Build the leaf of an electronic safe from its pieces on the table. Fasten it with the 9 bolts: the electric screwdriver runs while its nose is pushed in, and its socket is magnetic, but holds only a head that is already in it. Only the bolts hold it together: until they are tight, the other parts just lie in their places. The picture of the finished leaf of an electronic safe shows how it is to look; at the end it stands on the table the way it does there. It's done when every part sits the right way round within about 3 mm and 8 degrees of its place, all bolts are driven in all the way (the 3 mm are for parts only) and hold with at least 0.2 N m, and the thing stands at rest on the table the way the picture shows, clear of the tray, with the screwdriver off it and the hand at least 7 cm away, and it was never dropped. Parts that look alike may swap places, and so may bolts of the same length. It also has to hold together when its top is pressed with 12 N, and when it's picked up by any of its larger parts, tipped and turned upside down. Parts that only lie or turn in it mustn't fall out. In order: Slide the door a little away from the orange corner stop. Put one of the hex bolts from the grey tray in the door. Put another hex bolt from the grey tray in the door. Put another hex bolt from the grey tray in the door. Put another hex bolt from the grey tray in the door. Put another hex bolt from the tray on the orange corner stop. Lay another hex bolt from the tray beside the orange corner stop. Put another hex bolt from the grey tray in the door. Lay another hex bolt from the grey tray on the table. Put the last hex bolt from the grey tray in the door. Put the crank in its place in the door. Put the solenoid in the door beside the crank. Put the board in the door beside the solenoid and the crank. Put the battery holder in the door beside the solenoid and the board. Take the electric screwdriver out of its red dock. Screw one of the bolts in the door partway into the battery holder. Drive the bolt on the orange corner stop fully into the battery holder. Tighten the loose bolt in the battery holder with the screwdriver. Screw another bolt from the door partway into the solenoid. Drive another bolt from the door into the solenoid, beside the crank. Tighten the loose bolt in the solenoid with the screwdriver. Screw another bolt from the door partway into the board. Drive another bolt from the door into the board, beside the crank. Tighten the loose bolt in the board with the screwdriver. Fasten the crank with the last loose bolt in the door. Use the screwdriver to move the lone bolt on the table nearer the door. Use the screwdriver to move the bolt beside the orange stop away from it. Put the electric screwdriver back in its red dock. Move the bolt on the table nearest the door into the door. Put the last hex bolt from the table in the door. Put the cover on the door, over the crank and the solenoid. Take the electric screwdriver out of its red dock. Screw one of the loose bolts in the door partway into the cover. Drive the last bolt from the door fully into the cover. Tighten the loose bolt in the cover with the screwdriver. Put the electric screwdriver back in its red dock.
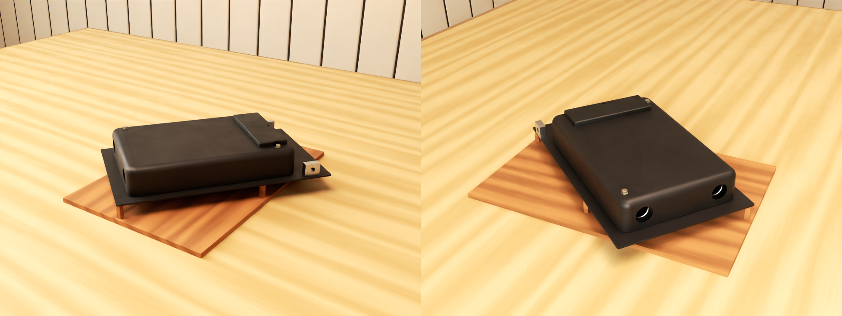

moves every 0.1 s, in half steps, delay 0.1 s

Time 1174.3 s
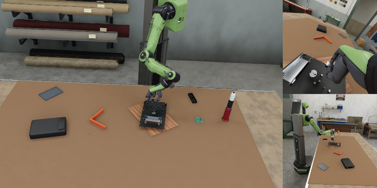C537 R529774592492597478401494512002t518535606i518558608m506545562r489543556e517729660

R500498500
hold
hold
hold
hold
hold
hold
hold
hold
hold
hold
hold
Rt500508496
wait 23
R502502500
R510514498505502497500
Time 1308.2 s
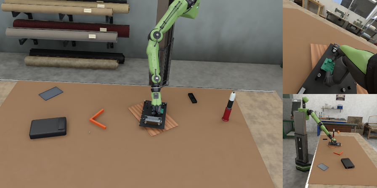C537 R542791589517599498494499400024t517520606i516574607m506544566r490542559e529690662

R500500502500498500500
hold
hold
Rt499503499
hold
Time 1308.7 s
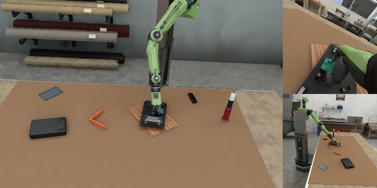C537 R542791589517599498495499400024t517520606i516574607m506544566r490542559e529690662

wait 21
Rt500502499i500497499
Rt500501500i500499500
Rt499499500i500501500
Rt498498501i500502500
Rt498497501i499503500
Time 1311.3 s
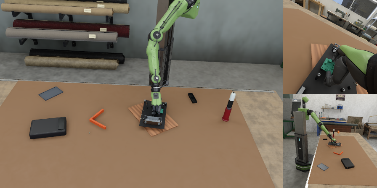C537 R542791589517599498495499400025t516520606i516574607m506544566r490542559e529690662

Rt501497501
Rt501498500
Rt500498500i500501500
hold
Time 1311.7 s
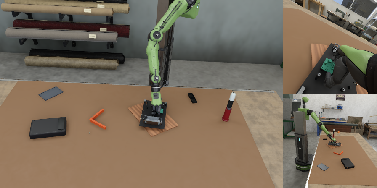C537 R542791589517599499495499400029t516517607i516577607m506544566r490542559e529690662

Rt500499500
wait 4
R500498500500500500500t500499501
R498490500502500500500
R498480500
R498470500504500502500t500501499m500500503r500499502
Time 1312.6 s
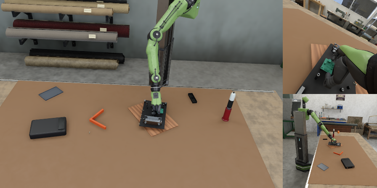C537 R542790589517599499495500400030t516515608i516578607m506544566r490542559e528687661

R496462502503500508500m500500505r500499504
R488456503502500518500t500500499m500500506r500499505
R483460506499500526500r500499504
R489474507m500500503
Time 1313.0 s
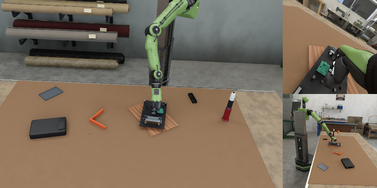C537 R540783589508600500495501400030t516516607i516578607m506544572r490541564e525678658

hold
R498498502500500502500r500500501
hold
R500500502500500500500
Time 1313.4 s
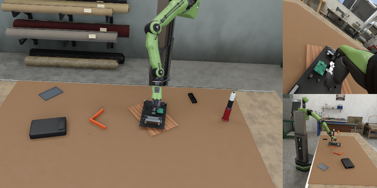C537 R539780590502600500495500400030t516516607i516578607m506544574r490540566e524673655

hold
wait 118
R498488498498502504500
R497466494494508513500
R498454500494506519500
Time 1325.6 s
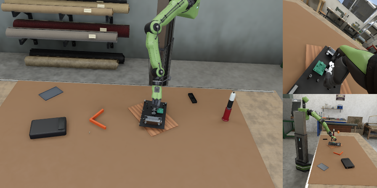C537 R538779590500600499493499400030t516516607i516578607m506544574r490540566e524672655

R500464518500496520500
R499486530511484513500
R494506532519476506500
R490518531522472501500
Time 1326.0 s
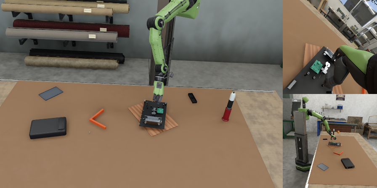C537 R538774593489599501499501400030t516516607i516578607m506544574r490540566e527661648

R490520531523470497500
R490518531523468495500
R491512529523468493500
R491508529521468492500
